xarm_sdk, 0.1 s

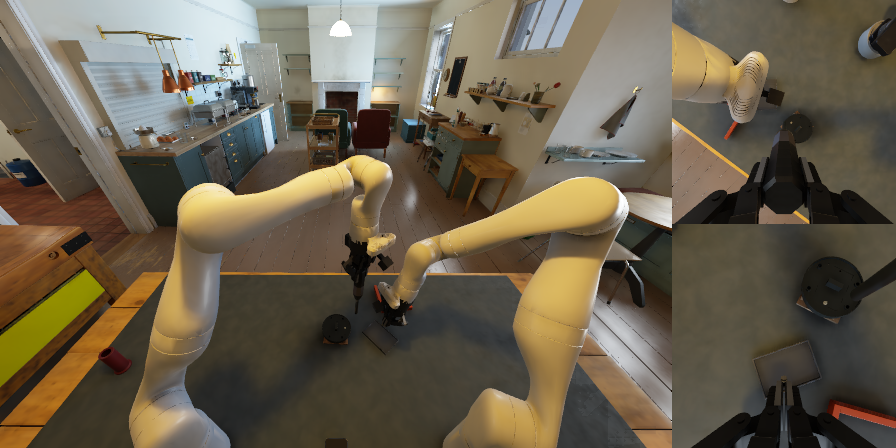R 375 -177 120, -6 23 -97, 92 39 3, 2. L 393 -69 341, 0 0 -100, -66 75 0, 32. Camera -72 0 843, 82 0 -58, 0 -100 0
right.set_servo_cartesian([374.8, -177.1, 119.6, 178.0, -13.5, 113.3])
right.set_gripper_position(17)
left.set_servo_cartesian([392.6, -69.4, 340.8, 179.9, 0.1, -138.9])
left.set_gripper_position(314)

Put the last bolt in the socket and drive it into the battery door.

right.set_servo_cartesian([381.5, -163.7, 133.6, 178.6, -27.1, 109.6])
right.set_gripper_position(0)
left.set_servo_cartesian([392.6, -76.5, 348.8, 180.0, 0.0, -138.9])
left.set_gripper_position(216)
